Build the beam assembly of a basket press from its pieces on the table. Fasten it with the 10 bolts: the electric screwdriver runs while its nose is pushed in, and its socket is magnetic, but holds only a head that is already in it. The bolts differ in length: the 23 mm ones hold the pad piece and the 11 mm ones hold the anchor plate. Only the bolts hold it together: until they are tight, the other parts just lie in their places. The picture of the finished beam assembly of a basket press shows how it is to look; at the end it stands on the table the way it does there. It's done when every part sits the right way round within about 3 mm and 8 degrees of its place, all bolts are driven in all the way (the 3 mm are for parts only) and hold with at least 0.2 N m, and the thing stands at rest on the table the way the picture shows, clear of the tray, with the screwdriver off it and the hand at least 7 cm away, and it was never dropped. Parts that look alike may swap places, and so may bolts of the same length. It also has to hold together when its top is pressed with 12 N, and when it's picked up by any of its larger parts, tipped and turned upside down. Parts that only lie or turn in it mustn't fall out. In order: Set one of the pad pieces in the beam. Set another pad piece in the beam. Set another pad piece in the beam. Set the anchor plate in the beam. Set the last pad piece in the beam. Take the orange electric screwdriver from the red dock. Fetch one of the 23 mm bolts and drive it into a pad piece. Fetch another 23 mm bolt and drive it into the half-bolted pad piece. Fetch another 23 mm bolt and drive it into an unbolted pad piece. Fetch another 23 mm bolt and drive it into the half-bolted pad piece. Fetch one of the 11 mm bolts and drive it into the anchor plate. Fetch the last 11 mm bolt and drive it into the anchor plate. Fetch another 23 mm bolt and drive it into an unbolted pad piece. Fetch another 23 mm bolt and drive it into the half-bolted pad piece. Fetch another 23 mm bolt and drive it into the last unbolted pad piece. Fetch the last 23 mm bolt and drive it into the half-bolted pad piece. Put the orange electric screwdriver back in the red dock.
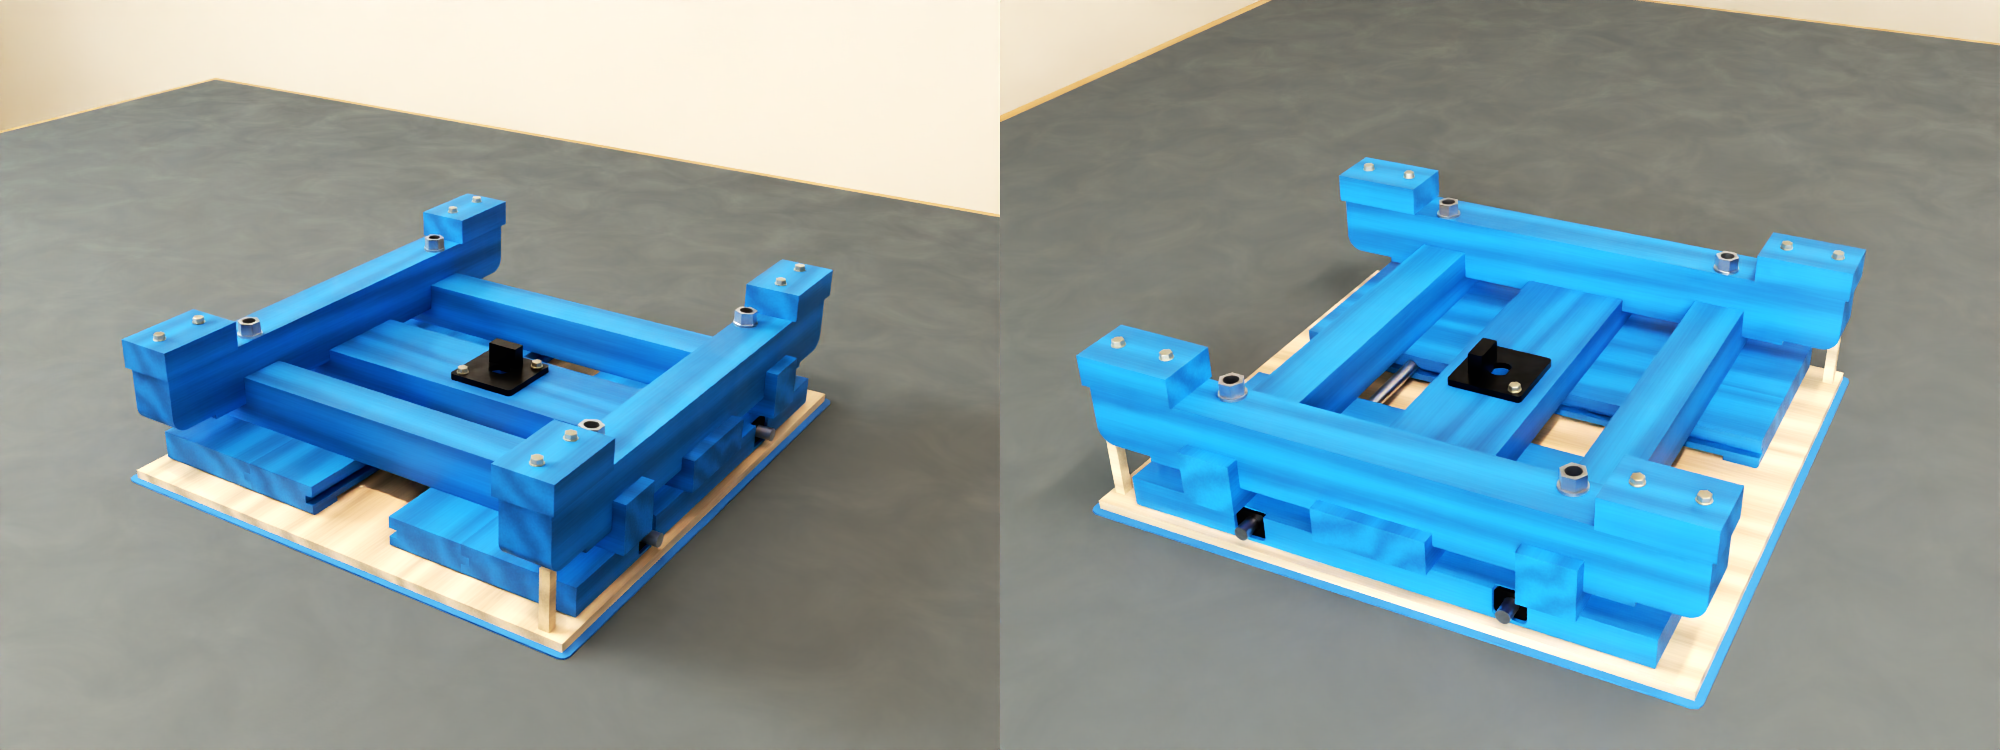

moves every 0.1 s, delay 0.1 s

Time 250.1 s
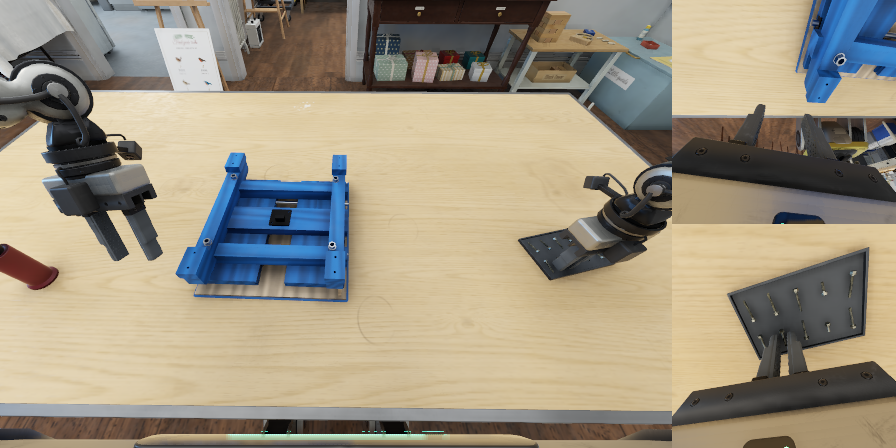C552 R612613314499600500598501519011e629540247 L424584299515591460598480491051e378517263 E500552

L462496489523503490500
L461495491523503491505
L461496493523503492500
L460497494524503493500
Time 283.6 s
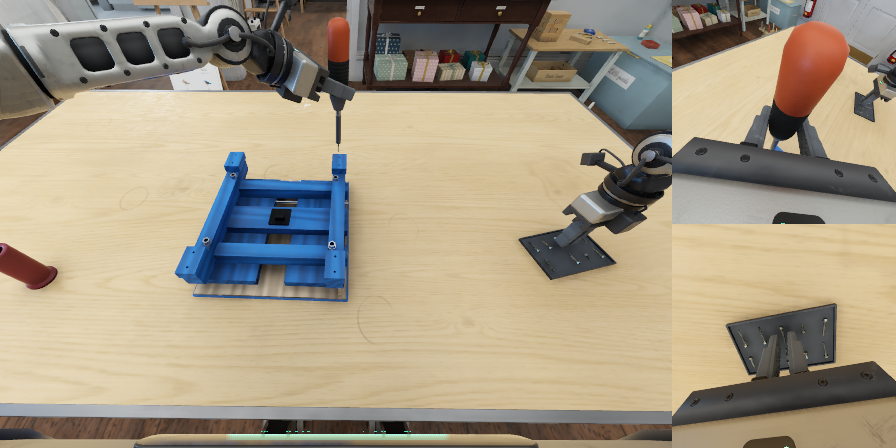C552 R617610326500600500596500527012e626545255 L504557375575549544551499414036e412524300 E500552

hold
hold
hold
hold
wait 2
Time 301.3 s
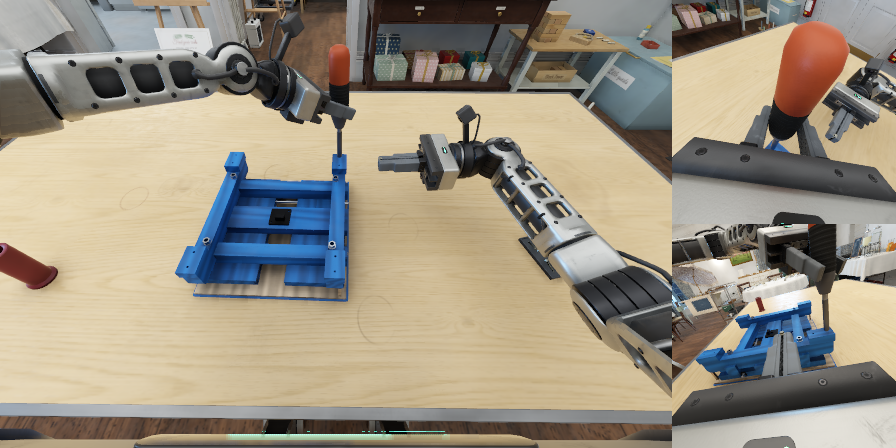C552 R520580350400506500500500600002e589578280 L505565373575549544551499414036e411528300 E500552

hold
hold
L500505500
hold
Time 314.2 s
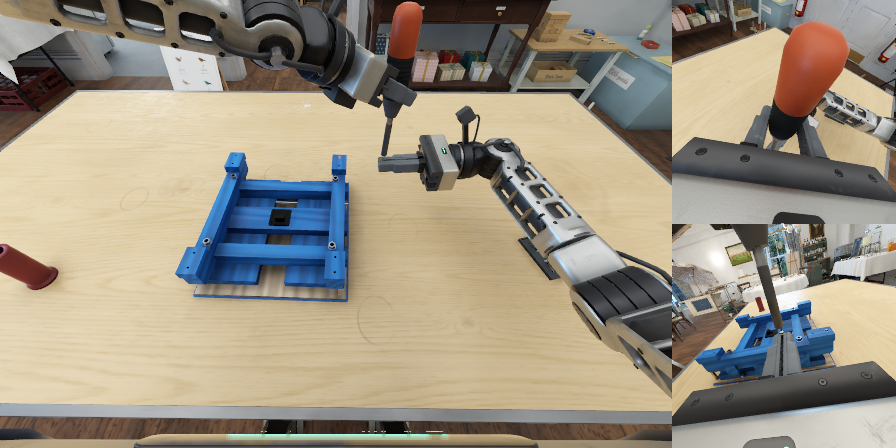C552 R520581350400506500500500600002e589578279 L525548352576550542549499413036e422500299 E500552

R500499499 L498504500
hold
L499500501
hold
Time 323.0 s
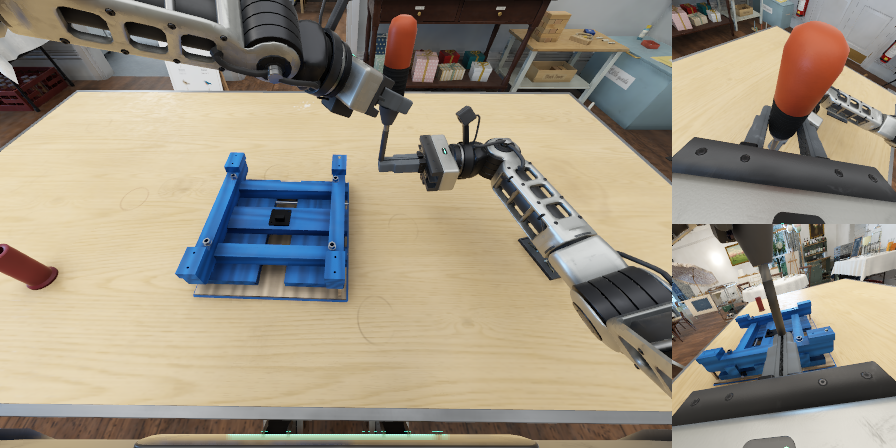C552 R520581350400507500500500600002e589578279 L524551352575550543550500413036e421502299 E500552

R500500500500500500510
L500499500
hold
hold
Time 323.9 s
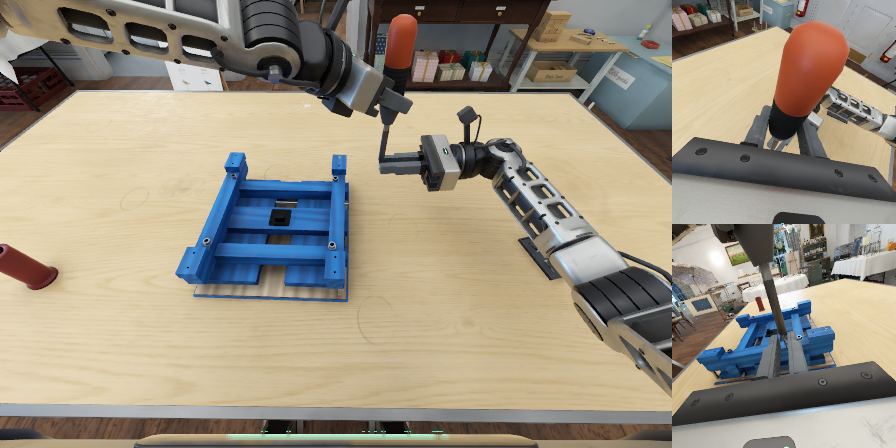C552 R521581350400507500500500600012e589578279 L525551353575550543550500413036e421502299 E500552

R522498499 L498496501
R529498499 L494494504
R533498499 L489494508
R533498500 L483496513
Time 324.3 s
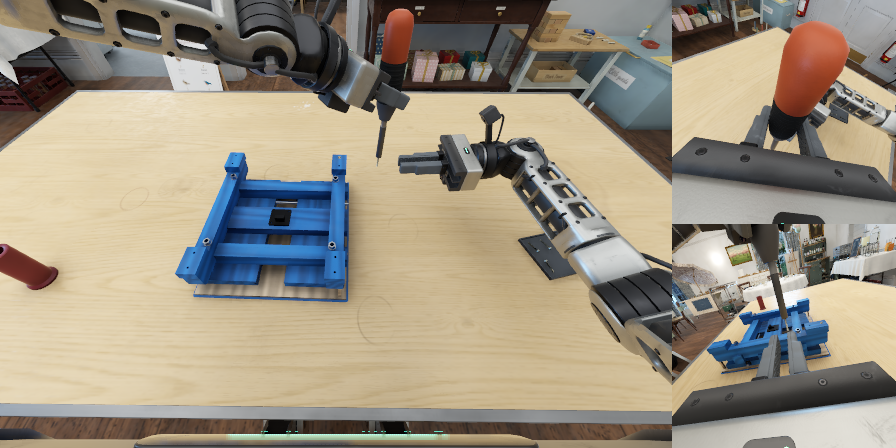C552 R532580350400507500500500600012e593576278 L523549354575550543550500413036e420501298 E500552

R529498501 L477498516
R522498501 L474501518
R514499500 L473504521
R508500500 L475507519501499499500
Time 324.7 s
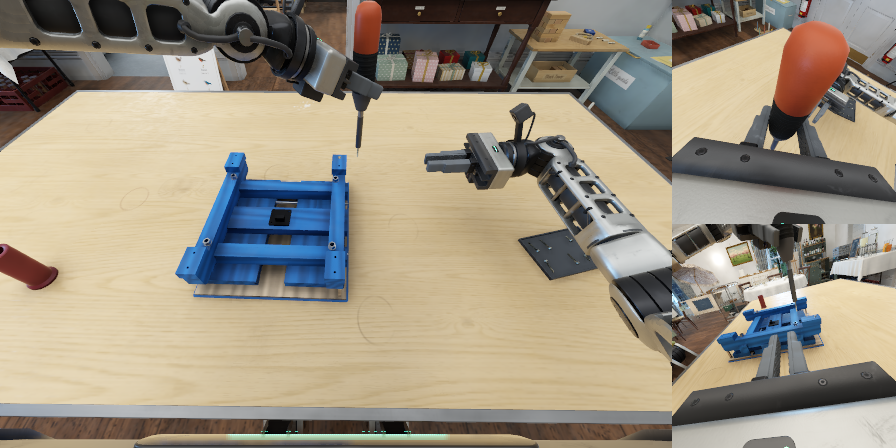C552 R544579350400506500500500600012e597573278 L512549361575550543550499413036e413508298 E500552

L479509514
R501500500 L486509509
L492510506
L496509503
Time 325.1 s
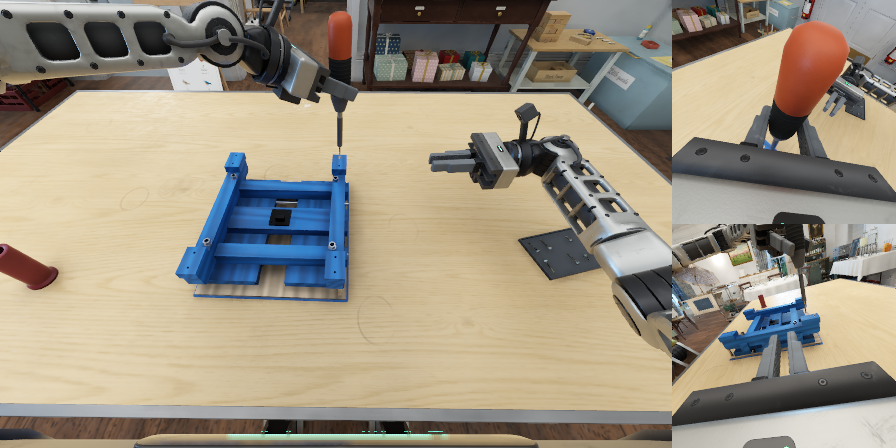C552 R545579350400507500500500600012e597572278 L504554367575549544551500414036e408517297 E500552

L499506501
L500504500500500500500
L500503500
L500501500
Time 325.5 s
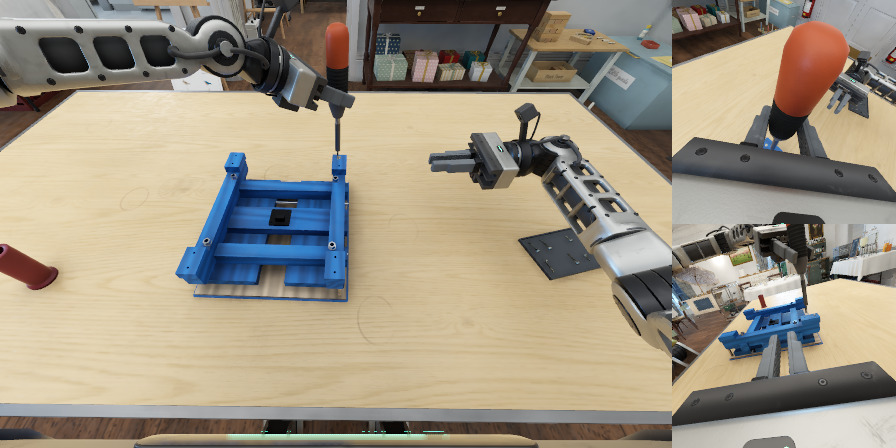C552 R545579350400507500500500600012e597572278 L504557368575549544551500414036e408520297 E500552

hold
hold
hold
hold
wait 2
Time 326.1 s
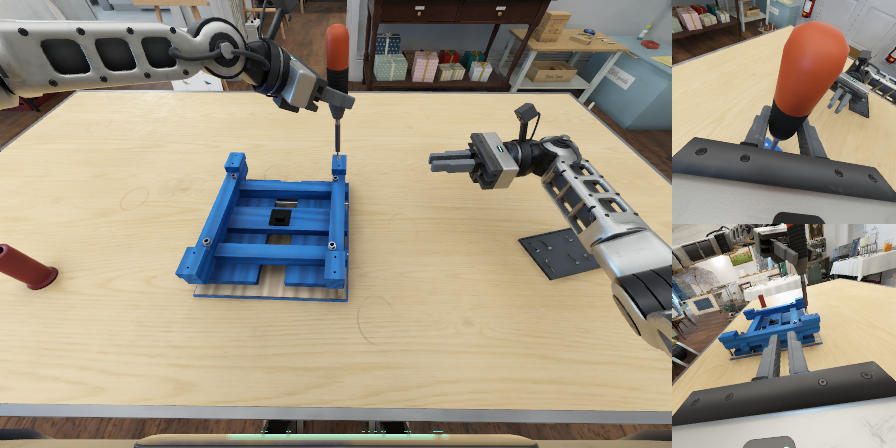C552 R545579350400507500500500600012e597572278 L504557368575549544551500414036e408520297 E500552

hold
hold
hold
hold
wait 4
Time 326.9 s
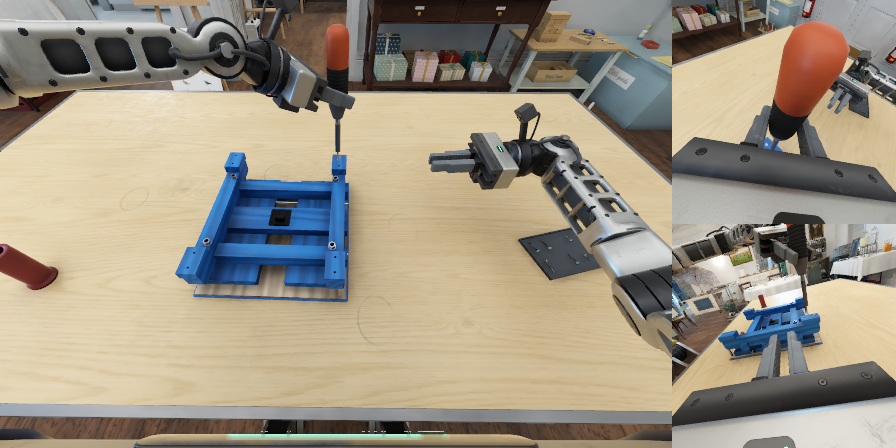C552 R545579350400507500500500600012e597572278 L504557368575549544551500414036e408520297 E500552

hold
hold
hold
hold
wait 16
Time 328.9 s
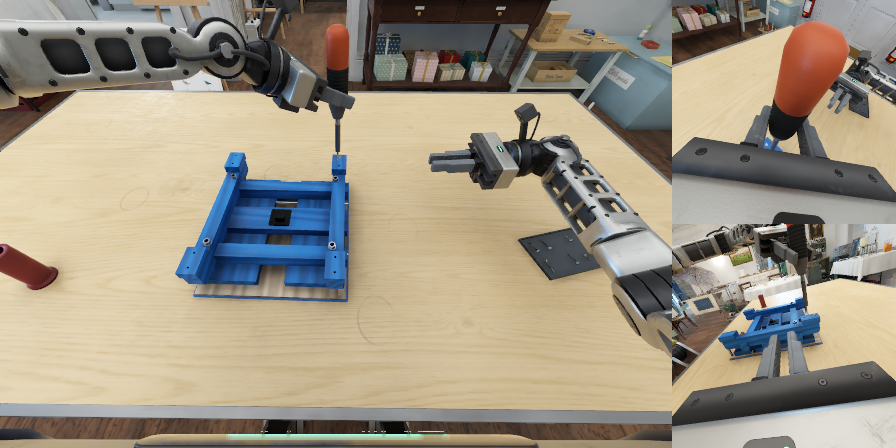C552 R545579350400507500500500600012e597572278 L504557368575549544551500414036e408520297 E500552

hold
hold
hold
hold
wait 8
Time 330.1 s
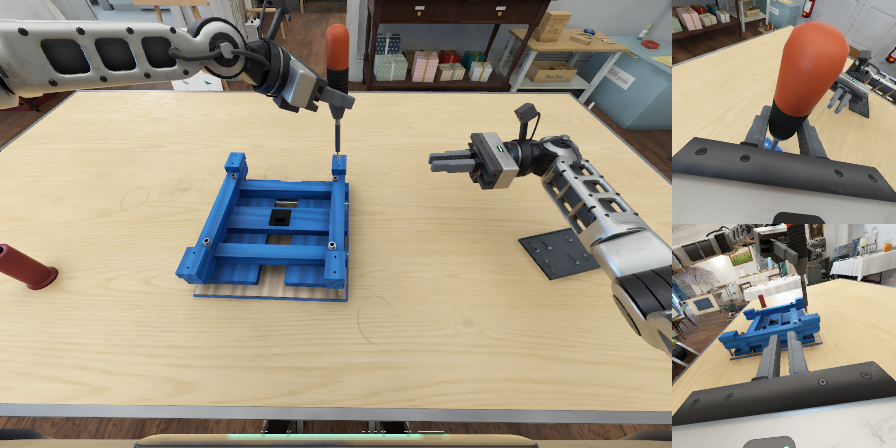C552 R545579350400507500500500600012e597572278 L504557368575549544551500414036e408520297 E500552

hold
hold
hold
hold
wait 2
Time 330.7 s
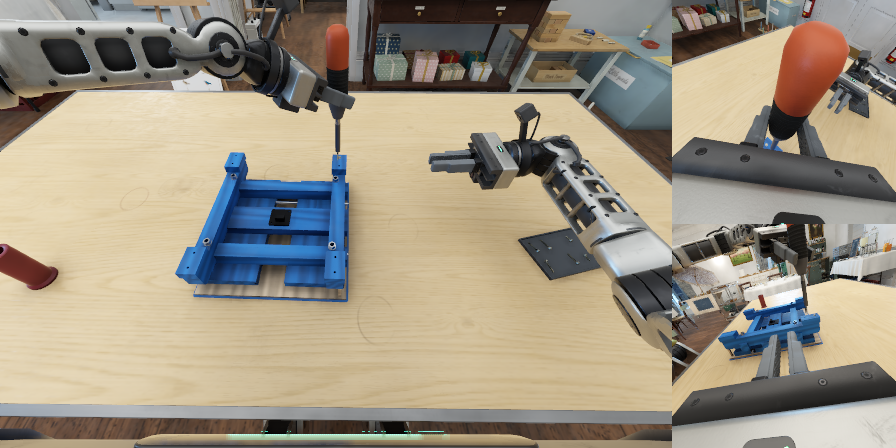C552 R545579350400507500500500600012e597572278 L504557368575549544551500414036e408520297 E500552

hold
hold
hold
hold
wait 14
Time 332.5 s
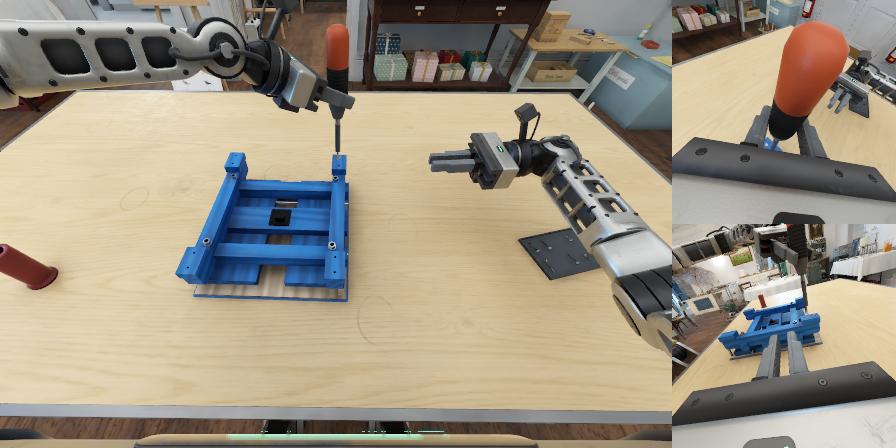C552 R545579350400507500500500600012e597572278 L504557368575549544551500414036e408520297 E500552

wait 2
L500500498
L501500495
L502500494
L502500495
L501502497
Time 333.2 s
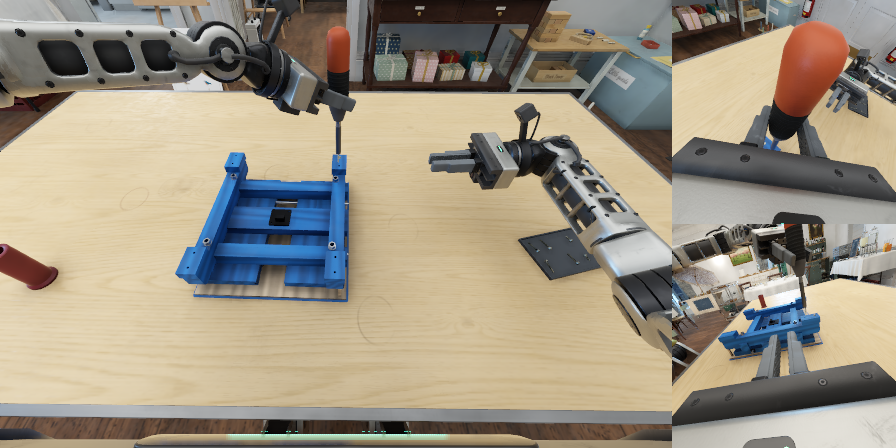C552 R545579350400507500500500600012e597572278 L504558366575549544551500414036e407519297 E500552

L500502498
L500502499
L500502500
L500502500
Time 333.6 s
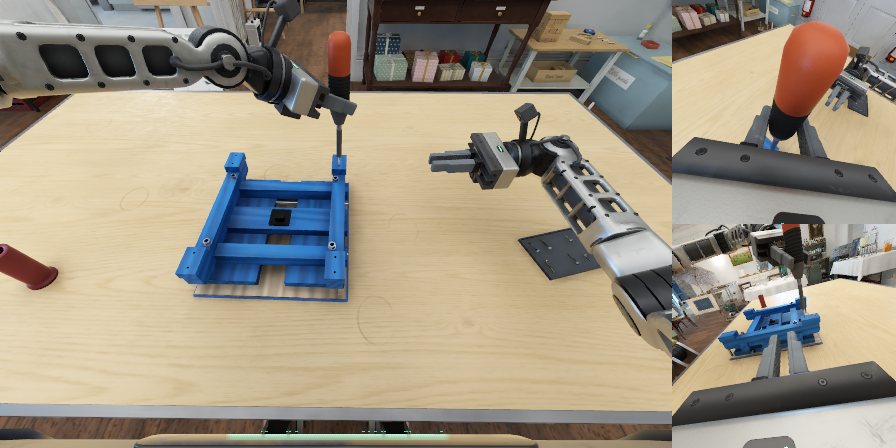C552 R545579350400507500500500600012e597572278 L504559365575549544551500414036e407519297 E500552

L500502499
L500501499
hold
hold
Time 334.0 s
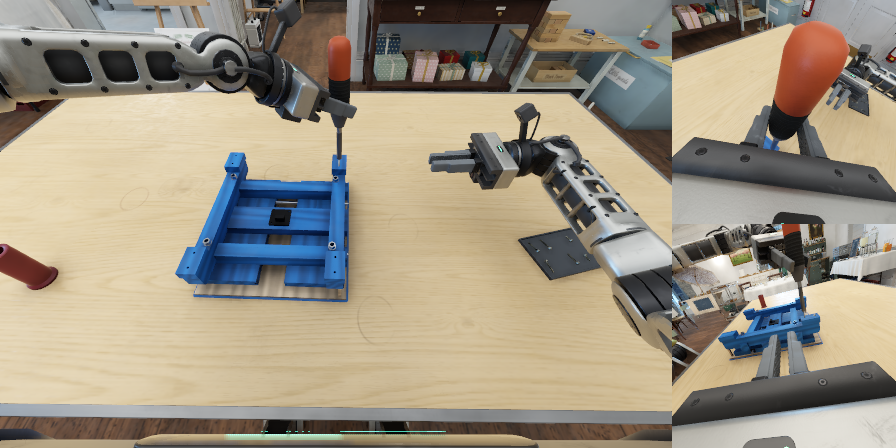C552 R545579350400507500500500600012e597572278 L505560365575549544551500414036e407519297 E500552

hold
hold
hold
hold
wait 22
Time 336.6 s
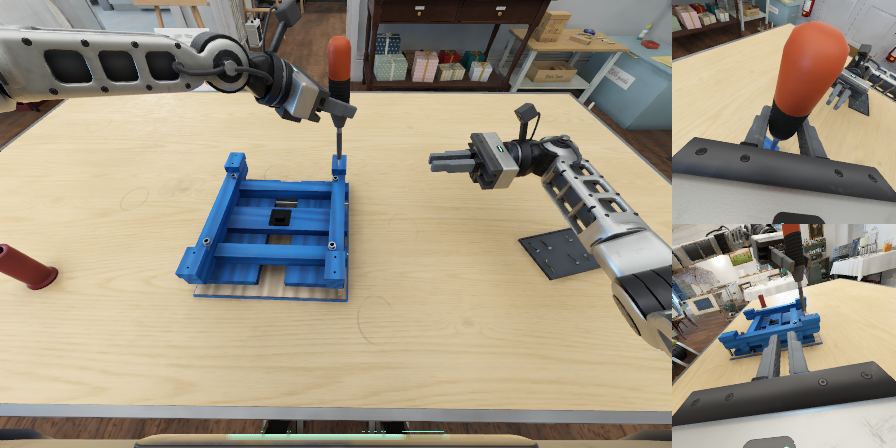C552 R545579350400507500500500600012e597572278 L505560365575549544551500414036e407519297 E500552

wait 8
L500501500
L500503500
L500504499
L500506499
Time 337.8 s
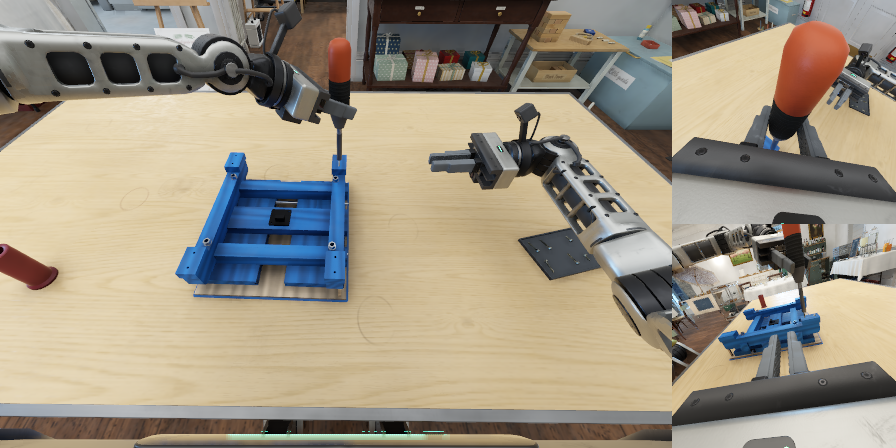C552 R545579350400507500500500600012e597572278 L505561365575549544551500414036e408520297 E500552

L500507499
L500506499
L500505499
L500506499
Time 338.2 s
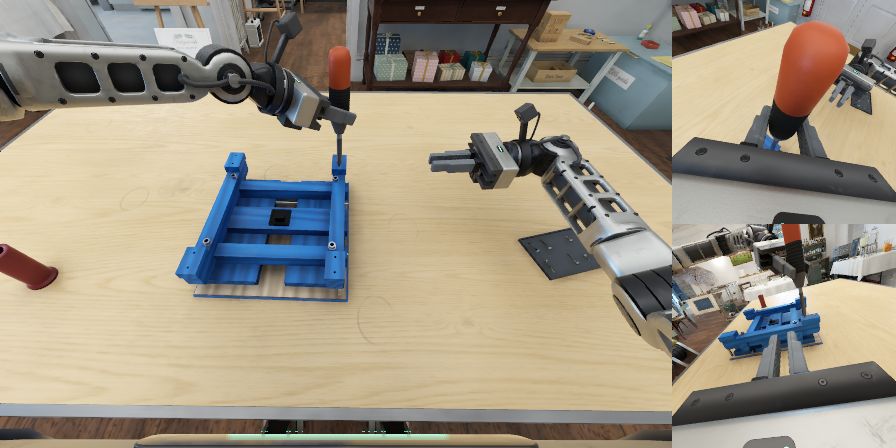C552 R545579350400507500500500600012e597572278 L505563365575549544551500414036e408521297 E500552

L500507500
hold
hold
hold
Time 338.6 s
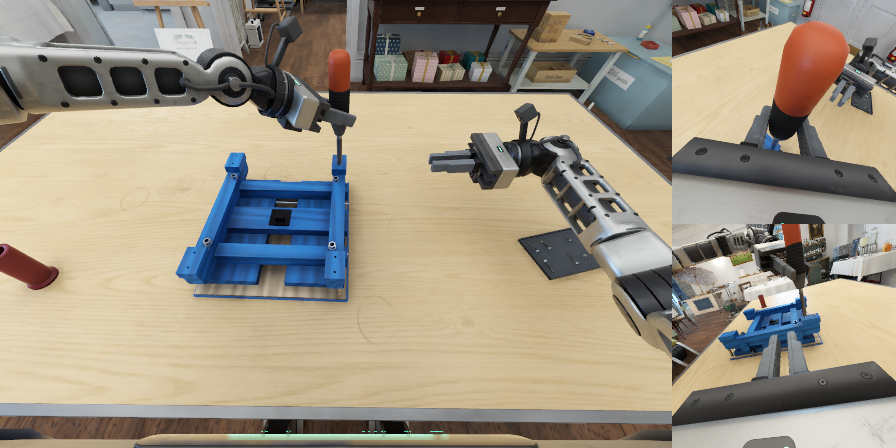C552 R545579350400507500500500600012e597572278 L505564366575548544551500414036e408522298 E500552

hold
hold
L500506500
hold
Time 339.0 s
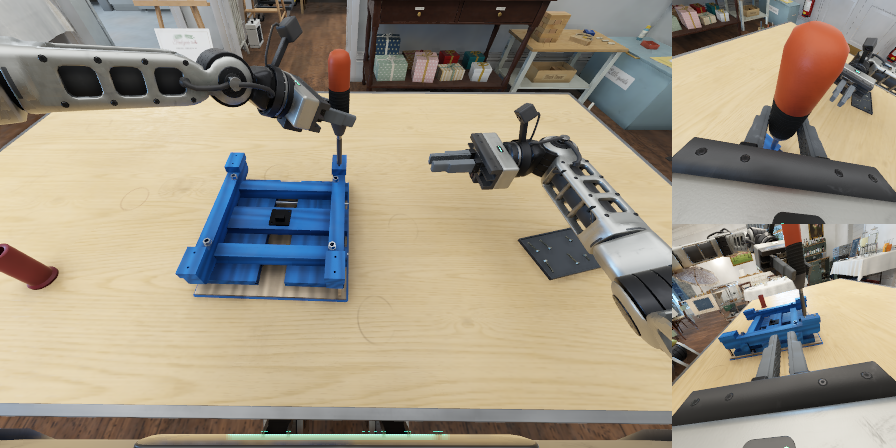C552 R545579350400507500500500600012e597572278 L505564366575549544551500414036e408522298 E500552

hold
hold
hold
hold
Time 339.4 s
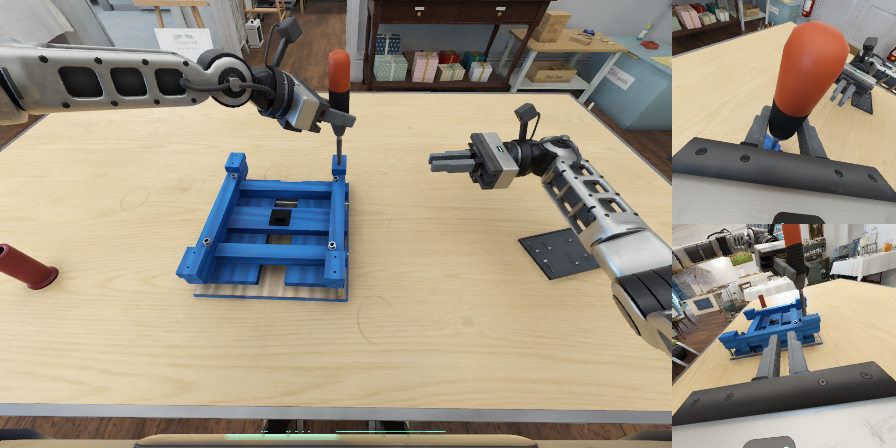C552 R545579350400507500500500600012e597572278 L505564366575549544551500414036e408522298 E500552

hold
hold
hold
hold
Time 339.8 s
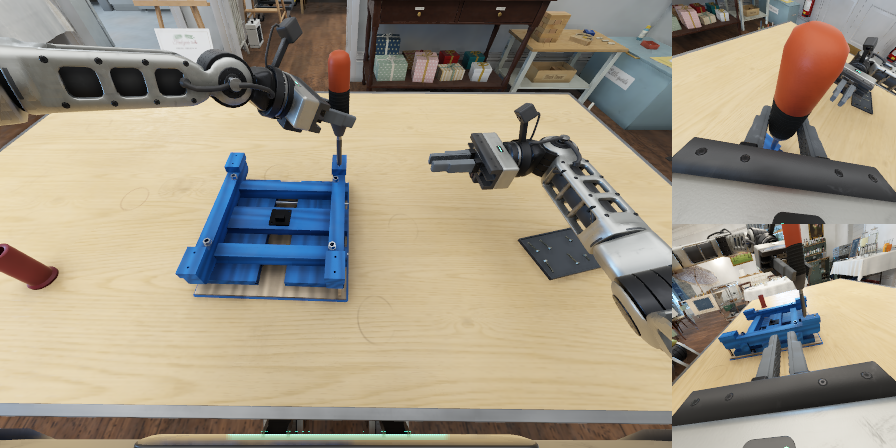C552 R545579350400507500500500600012e597572278 L505565366575549544551500414036e408522298 E500552

hold
hold
L500505500
hold
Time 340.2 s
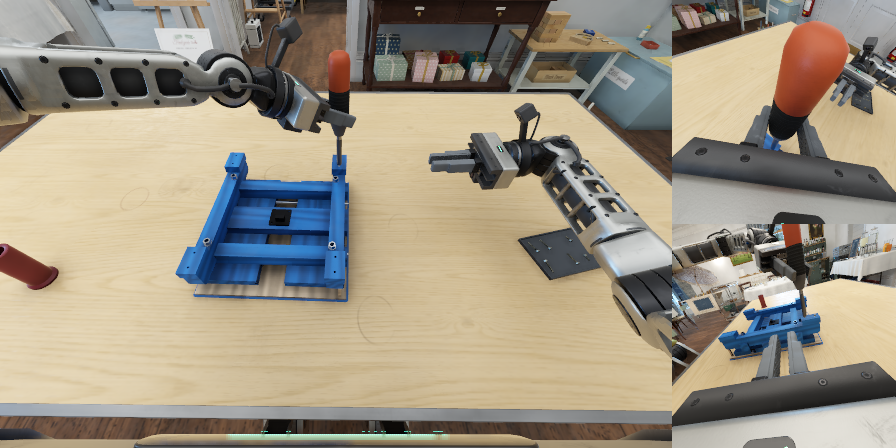C552 R545579350400507500500500600012e597572278 L505565366575549544551500414036e408522298 E500552

hold
L500505500
hold
hold
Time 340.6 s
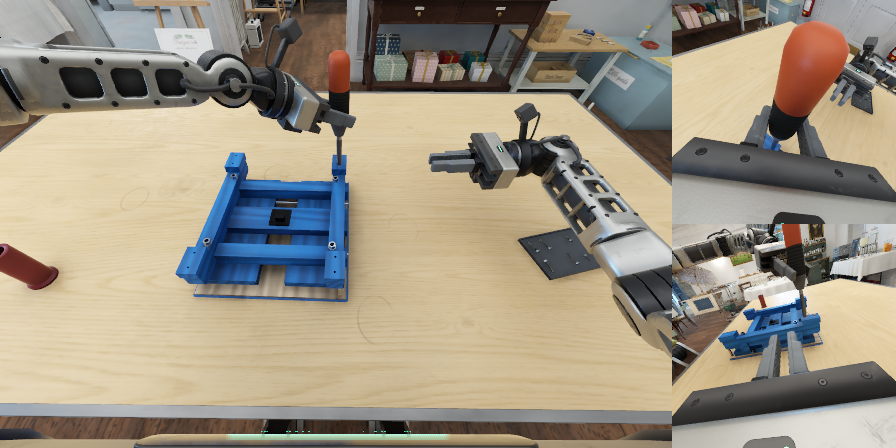C552 R545579350400507500500500600012e597572278 L505565366575549544551500414036e408522298 E500552

L500505500
L500506500
hold
hold
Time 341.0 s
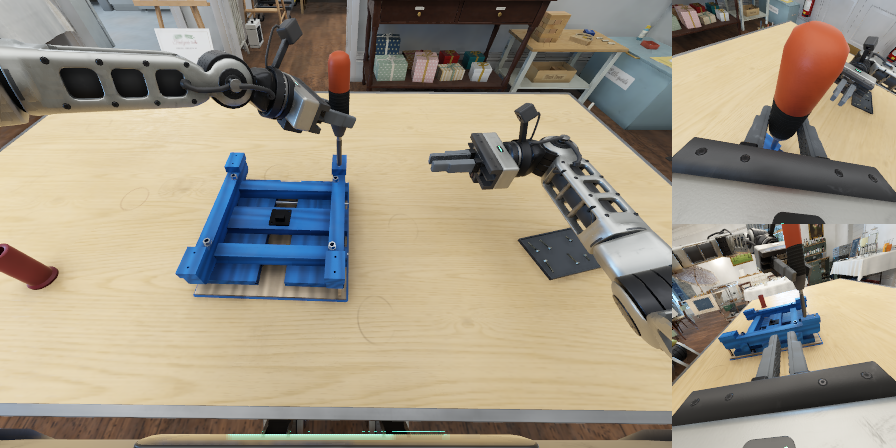C552 R545579350400507500500500600012e597572278 L505565366575549544551500414036e408522298 E500552

hold
L500506499
hold
L500505500
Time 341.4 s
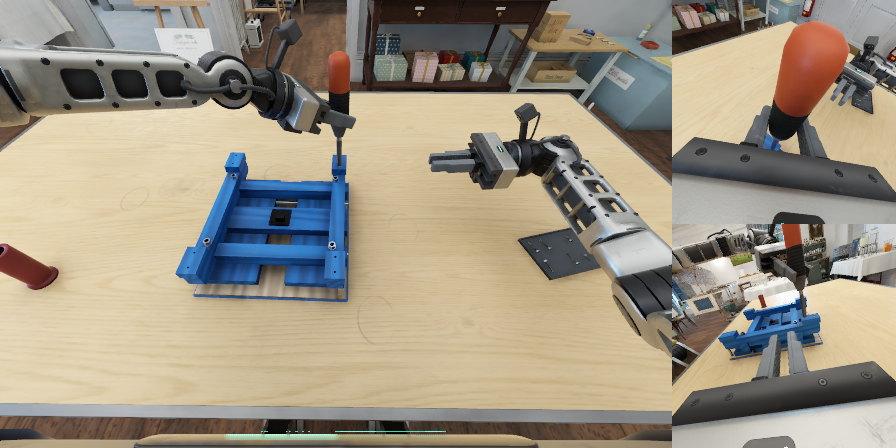C552 R545579350400507500500500600012e597572278 L505565365575548544551500414036e408522298 E500552

hold
hold
hold
hold
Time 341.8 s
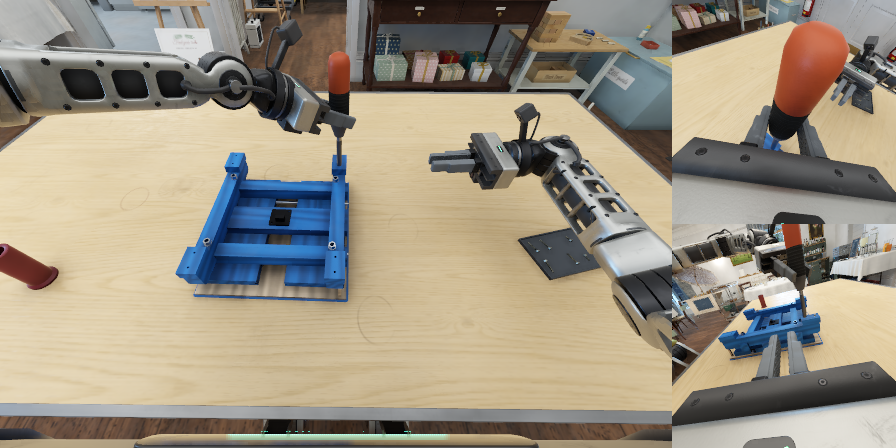C552 R545579350400507500500500600012e597572278 L505565366575549544551500414036e408522298 E500552

hold
hold
L500505500
hold
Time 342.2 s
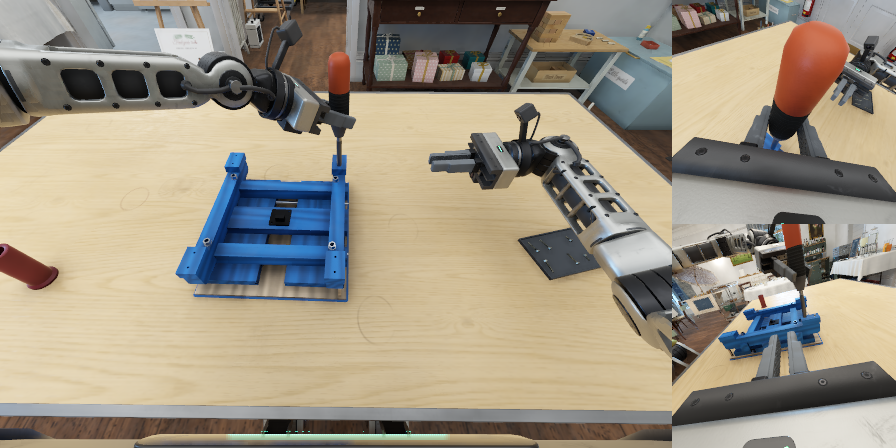C552 R545579350400507500500500600012e597572278 L505565366575549544551500414036e408522298 E500552

L500506500
hold
hold
hold
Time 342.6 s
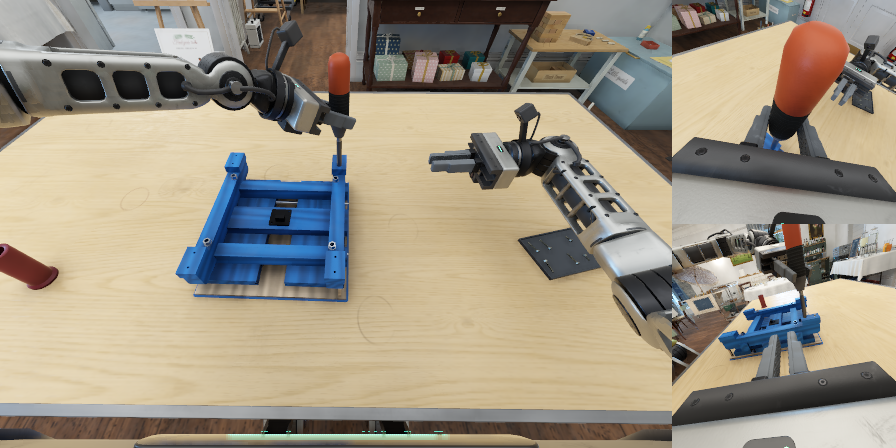C552 R545579350400507500500500600012e597572278 L505565366575549544551500414036e408522298 E500552

hold
hold
hold
hold
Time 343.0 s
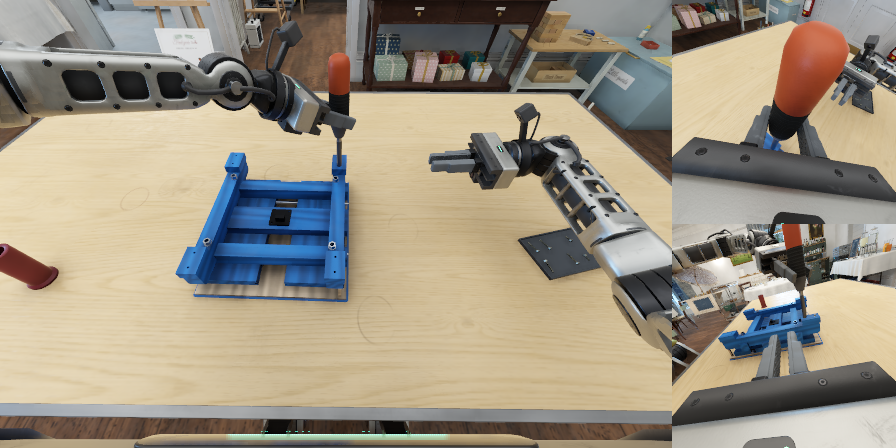C552 R545579350400507500500500600012e597572278 L505566366575549544551500414036e408522298 E500552

L499505500
hold
hold
hold
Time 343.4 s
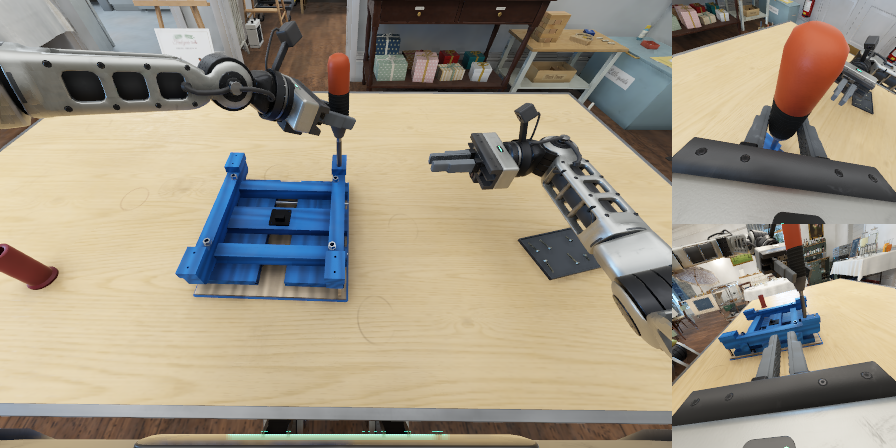C552 R545579350400507500500500600012e597572278 L504566366575548545551499414036e408522298 E500552

hold
hold
hold
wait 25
L500503500
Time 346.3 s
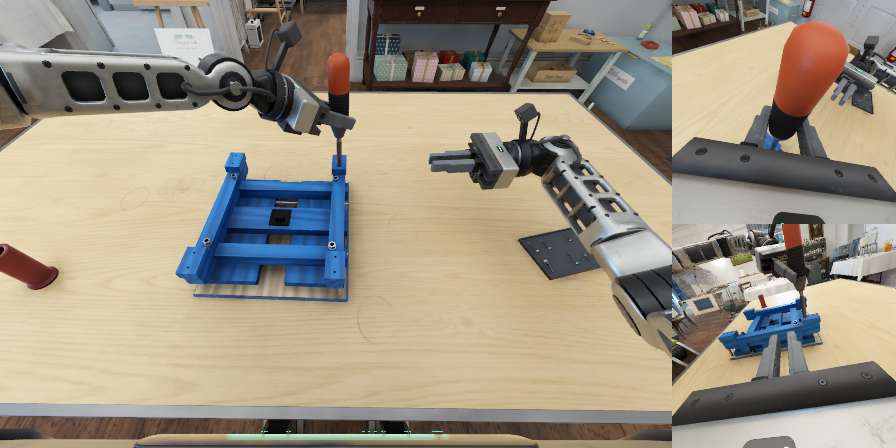C552 R545579350400507500500500600012e597572278 L504566366576548544551500414036e408523298 E500552

L499501500
L499497499
L498492498
L492484496
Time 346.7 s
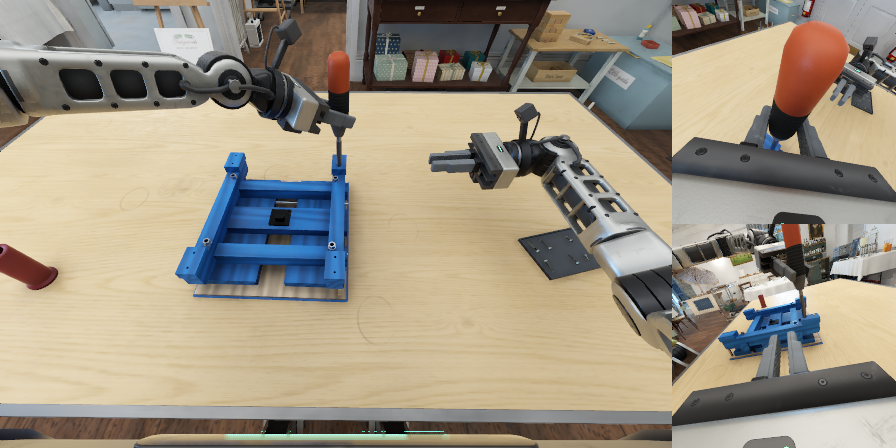C552 R545580350400507500500500600012e597572278 L504565365575548544551500414036e407522297 E500552

L485477494
L479477492
L473479490
L466480487500501500500
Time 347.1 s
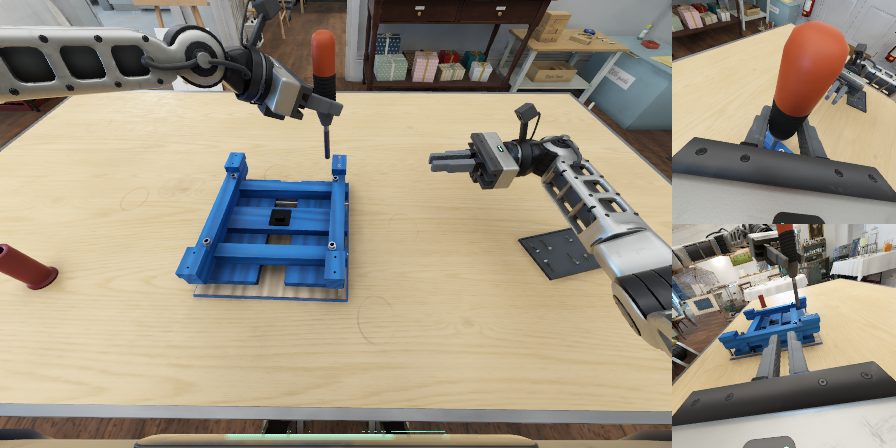C552 R545579350400507500500500600012e597572278 L497556362575549544551500414036e402519293 E500552

L462483484
L459486483
L458488483e472503468
L457490483
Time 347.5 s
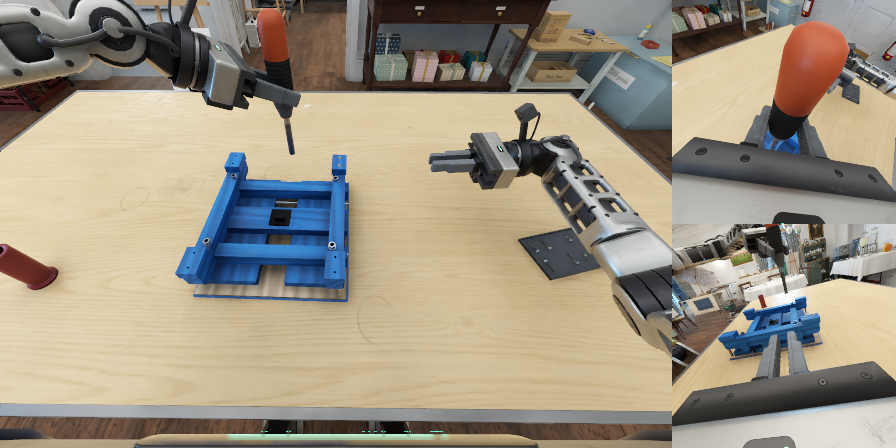C552 R545579350400507500500500600012e597572278 L480550355575549544550500414036e389520282 E500552

L457491482
L457493483
L459494484
L464496486
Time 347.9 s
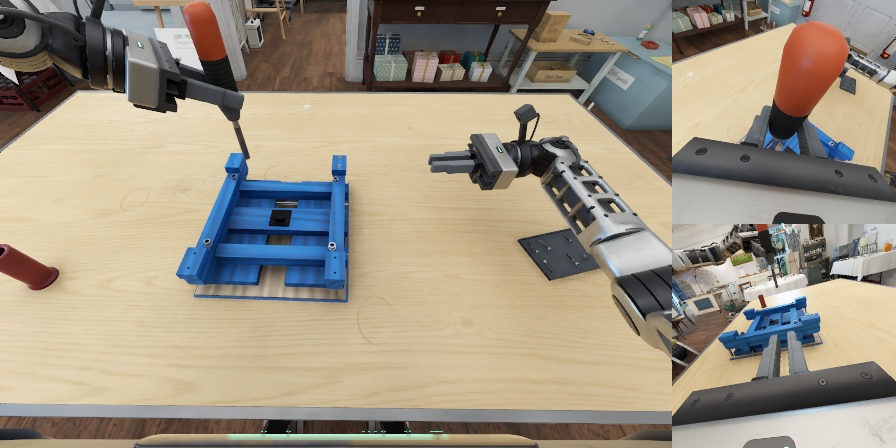C552 R545580350400507500500500600012e597572278 L461546347575549544550500414036e379523266 E500552

L470498489
L477500492
L484500494
L491500497
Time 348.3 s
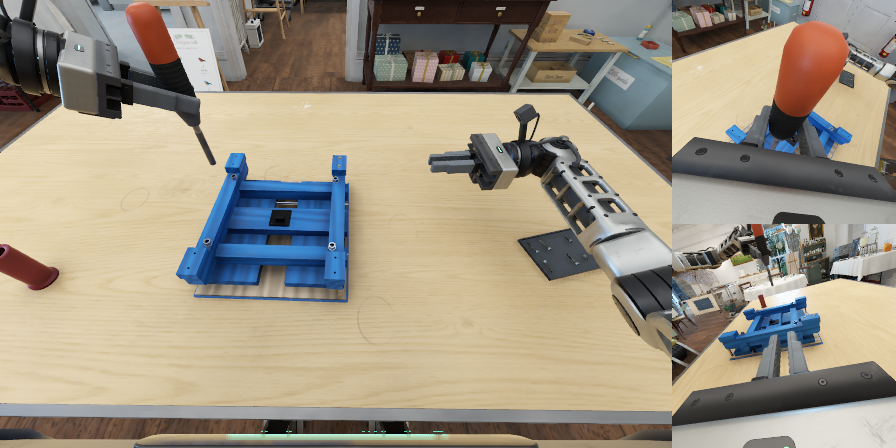C552 R545580350400507500500500600012e597572278 L449546343575549543550500413036e374525255 E500552

L497499499
hold
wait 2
L500499500500501500500
hold
